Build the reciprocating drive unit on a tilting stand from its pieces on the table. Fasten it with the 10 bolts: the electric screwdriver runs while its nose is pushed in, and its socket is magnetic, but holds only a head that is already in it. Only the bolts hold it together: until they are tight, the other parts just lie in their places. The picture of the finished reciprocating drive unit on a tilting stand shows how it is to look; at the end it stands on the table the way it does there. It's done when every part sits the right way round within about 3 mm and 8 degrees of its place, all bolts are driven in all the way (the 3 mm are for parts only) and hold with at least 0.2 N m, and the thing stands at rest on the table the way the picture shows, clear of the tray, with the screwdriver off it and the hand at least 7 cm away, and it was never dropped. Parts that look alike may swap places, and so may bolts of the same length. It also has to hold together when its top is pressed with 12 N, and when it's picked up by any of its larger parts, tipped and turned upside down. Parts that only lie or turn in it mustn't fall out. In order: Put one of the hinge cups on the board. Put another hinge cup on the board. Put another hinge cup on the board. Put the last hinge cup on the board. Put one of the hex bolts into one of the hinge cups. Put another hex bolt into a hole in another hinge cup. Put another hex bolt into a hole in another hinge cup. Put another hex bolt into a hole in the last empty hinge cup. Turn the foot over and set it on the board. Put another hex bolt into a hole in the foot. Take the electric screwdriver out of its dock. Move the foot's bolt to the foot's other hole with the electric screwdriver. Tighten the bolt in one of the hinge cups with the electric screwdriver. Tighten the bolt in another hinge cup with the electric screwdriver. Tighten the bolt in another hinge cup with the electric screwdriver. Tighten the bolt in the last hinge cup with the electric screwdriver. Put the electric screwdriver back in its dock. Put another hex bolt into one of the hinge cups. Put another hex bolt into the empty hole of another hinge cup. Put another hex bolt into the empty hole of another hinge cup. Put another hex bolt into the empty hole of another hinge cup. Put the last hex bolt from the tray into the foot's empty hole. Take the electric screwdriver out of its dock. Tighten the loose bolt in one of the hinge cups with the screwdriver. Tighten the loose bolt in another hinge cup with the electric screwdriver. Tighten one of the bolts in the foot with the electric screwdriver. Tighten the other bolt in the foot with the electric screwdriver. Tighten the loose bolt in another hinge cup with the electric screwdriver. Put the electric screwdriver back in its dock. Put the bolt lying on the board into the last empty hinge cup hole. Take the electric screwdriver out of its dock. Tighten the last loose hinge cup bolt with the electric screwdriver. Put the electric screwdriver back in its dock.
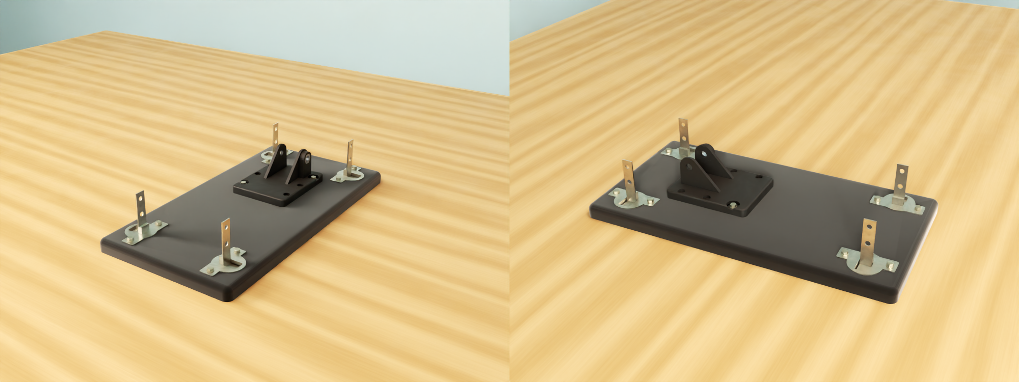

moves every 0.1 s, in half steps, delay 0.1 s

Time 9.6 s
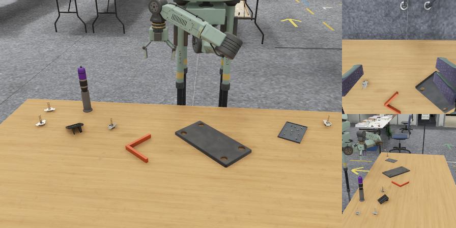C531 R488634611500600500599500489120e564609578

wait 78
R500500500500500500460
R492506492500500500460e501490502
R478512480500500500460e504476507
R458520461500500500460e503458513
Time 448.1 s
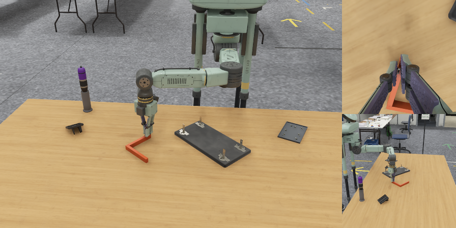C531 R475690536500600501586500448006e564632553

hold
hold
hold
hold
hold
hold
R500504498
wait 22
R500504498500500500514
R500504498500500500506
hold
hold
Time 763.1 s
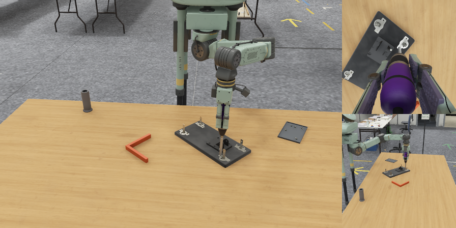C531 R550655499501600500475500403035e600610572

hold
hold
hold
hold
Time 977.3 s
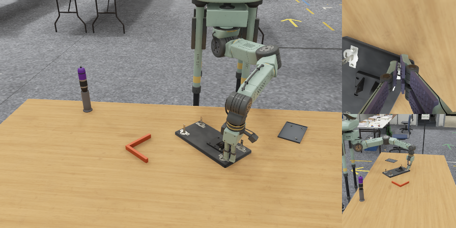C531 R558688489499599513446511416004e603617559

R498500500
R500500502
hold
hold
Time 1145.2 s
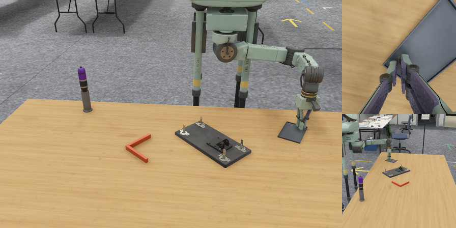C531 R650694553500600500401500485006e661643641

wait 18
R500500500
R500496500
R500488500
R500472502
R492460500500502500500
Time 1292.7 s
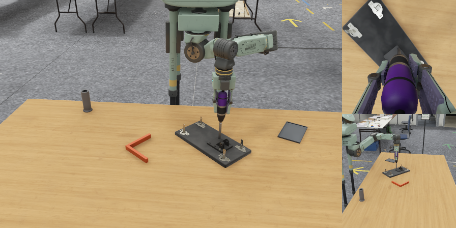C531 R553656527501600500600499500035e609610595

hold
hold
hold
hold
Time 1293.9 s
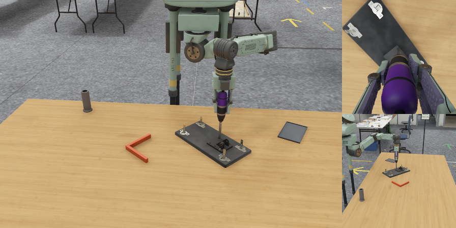C531 R553656527501600500600499500035e609610595

hold
hold
hold
hold
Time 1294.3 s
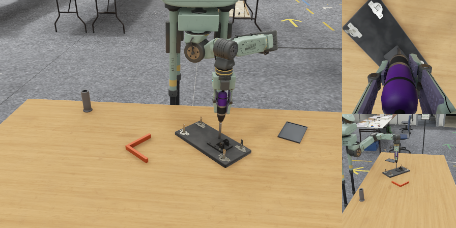C531 R553656527501600500600499500035e609610595

hold
hold
hold
hold
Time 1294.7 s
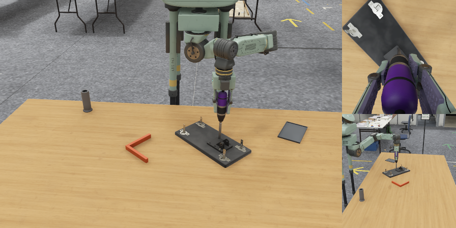C531 R553656527501600500600499500035e609610595

hold
hold
R500506500
R502502500
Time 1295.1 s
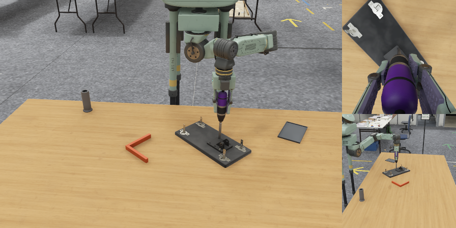C531 R553656527501600500600499500035e609610595

R502498500
R500498500
hold
hold
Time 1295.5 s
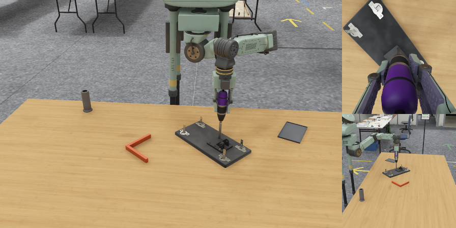C531 R553655526501600500600499500035e609609595

hold
hold
hold
hold
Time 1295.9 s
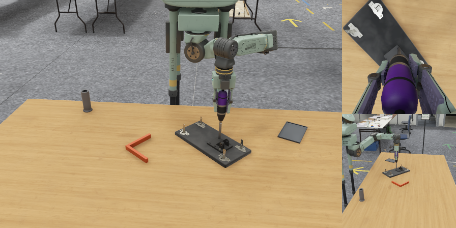C531 R553655526501600500600499500035e609609595

hold
hold
hold
hold
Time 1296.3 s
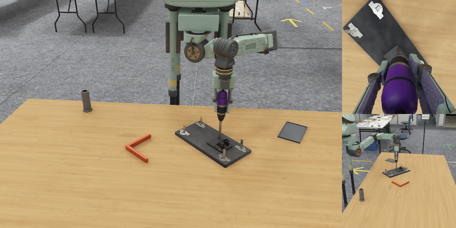C531 R553655527501600500600499500035e609609595

hold
hold
hold
hold
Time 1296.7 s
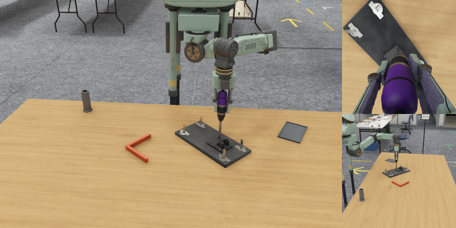C531 R553655527501600500600499500035e609609595

hold
hold
hold
hold
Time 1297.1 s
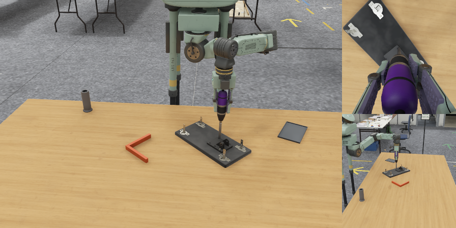C531 R553656527501600500600499500035e609609595

hold
hold
hold
hold
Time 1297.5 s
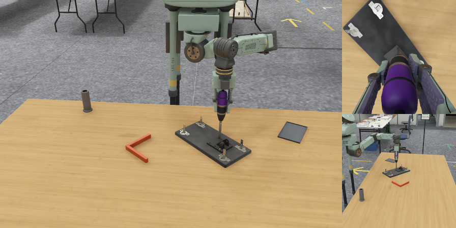C531 R553656527501600500600499500035e609609595

hold
hold
hold
hold
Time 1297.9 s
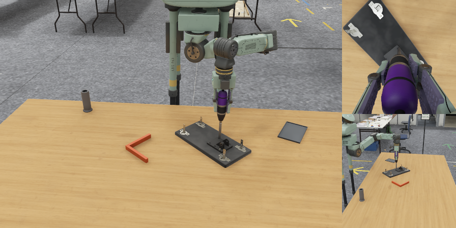C531 R553656527501600500600499500035e609609595

hold
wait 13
R500506500
R502508500
R502508500
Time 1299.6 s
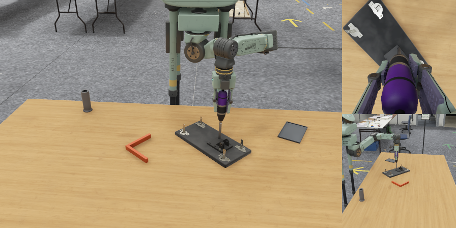C531 R553656527501600500600499500035e609610595

R502508500
hold
R500508500
hold
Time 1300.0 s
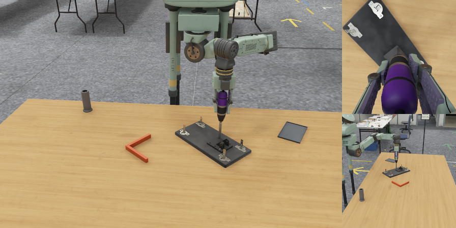C531 R553656527500600500600500500035e609610595

hold
hold
hold
hold
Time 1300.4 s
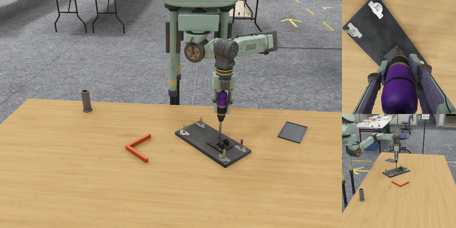C531 R553656527501600500600499500035e609610595

hold
hold
hold
R500502498
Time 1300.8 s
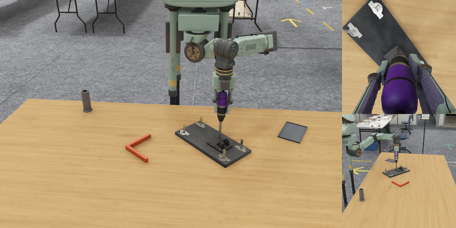C531 R553656527501600500600499500035e609610595

R500500498
R500498500
R500498500e500492502
hold
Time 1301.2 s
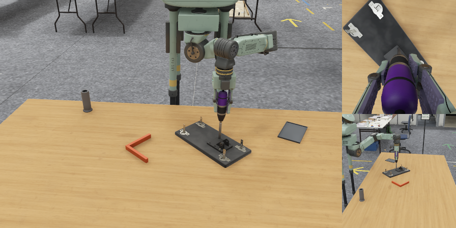C531 R553656526501600501600499500035e609609595

hold
hold
hold
hold
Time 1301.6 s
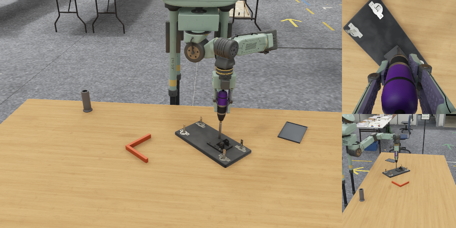C531 R553655526501600501600499500035e609609595

hold
hold
hold
hold
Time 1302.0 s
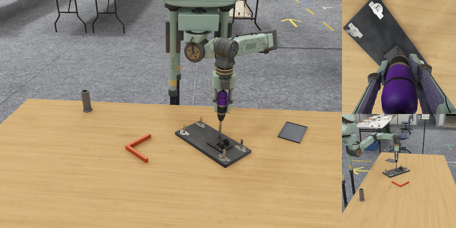C531 R553655526501600501600499500035e609609595

hold
hold
hold
hold
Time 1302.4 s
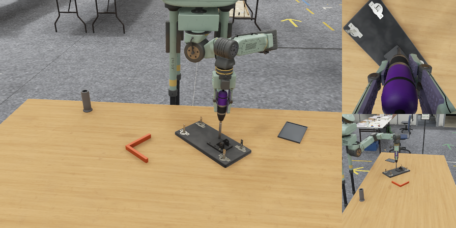C531 R553655526501600501600499500035e609609595

hold
hold
hold
hold
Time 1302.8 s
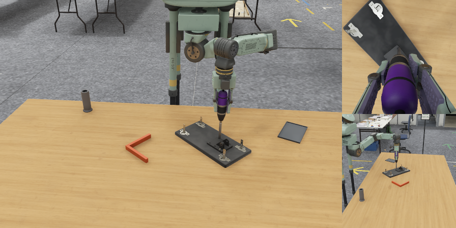C531 R553655526501600501600499500035e609609595

hold
hold
hold
hold
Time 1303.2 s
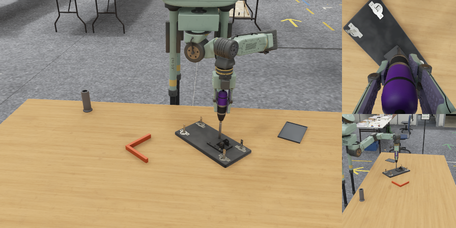C531 R553655526501600501600499500035e609609595

hold
hold
hold
hold
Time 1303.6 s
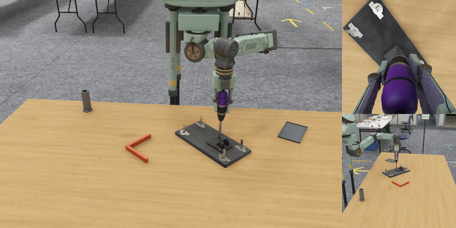C531 R553655526501600501600499500035e609609595

hold
hold
hold
hold
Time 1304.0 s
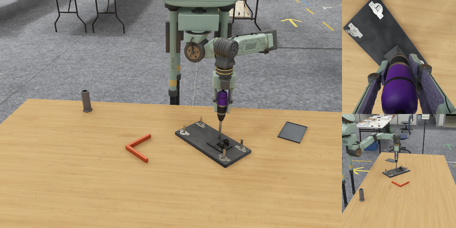C531 R553655526501600501600499500035e609609595

hold
hold
hold
hold
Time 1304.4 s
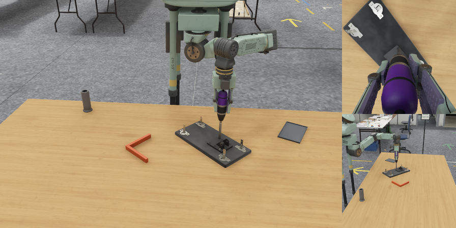C531 R553655526501600501600499500035e609609595

hold
hold
hold
hold
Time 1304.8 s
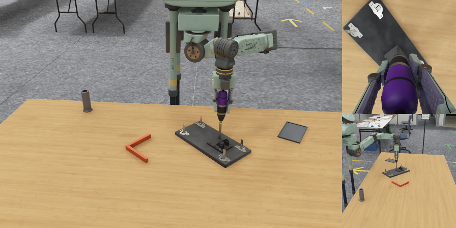C531 R553655526501600501600499500035e609609595

hold
hold
R500500500
R500498500
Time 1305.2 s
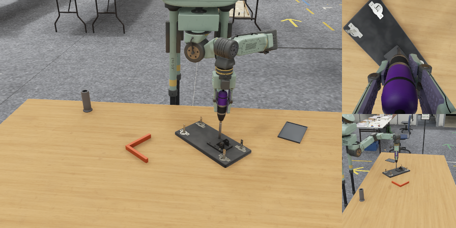C531 R553655526501600501600499500035e609609595

R500494500
R502492500
R502486500
R501478502
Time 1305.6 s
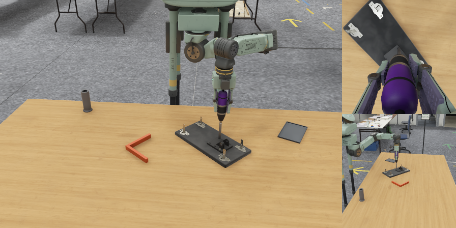C531 R553655526500600501600500500035e609609595

R500466502
R498456500
R497452487
R496456468e474476479
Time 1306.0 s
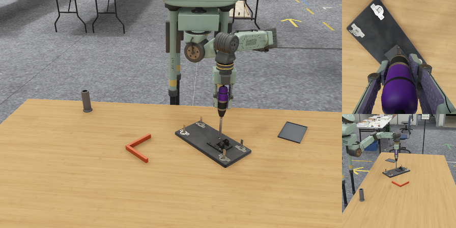C531 R553647526501600501600499500035e607605594

R494466441
R491478420
R491496420e454500443
R493512428
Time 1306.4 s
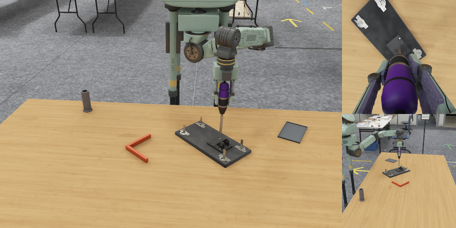C531 R551643512501600502600499500035e598603584

R495526453
R497534477
R499532494
R500520498
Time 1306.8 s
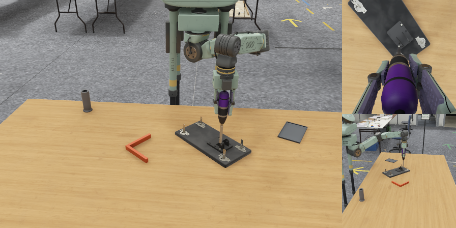C531 R550649505501600501600499500035e596607580

Re502498500
R498502500
hold
hold
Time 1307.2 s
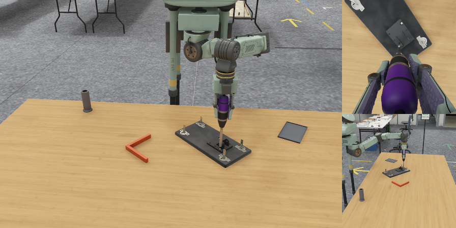C531 R550650505501600501600499500035e596607580

hold
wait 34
R501498502
R501502504
R502506507
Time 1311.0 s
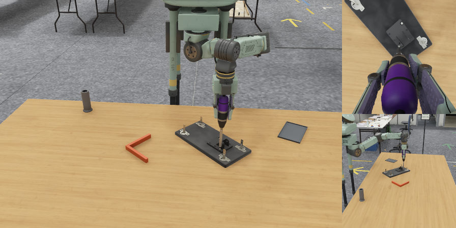C531 R550651505501600501600499500035e597607580

R502508507
R503508505
R503508503
R501506502
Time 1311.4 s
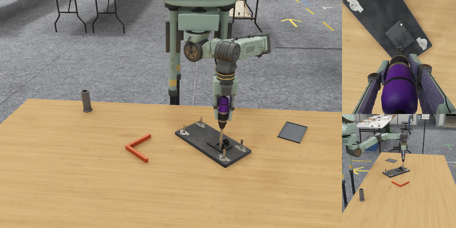C531 R551652506501600501600499500035e598608581

hold
R500500500
hold
hold
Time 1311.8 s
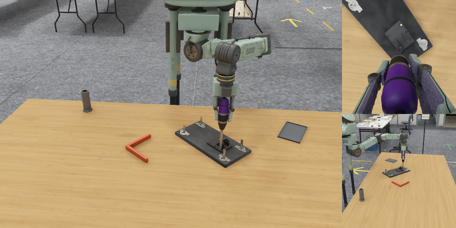C531 R551654506501600501600499500035e598609581

hold
hold
hold
hold
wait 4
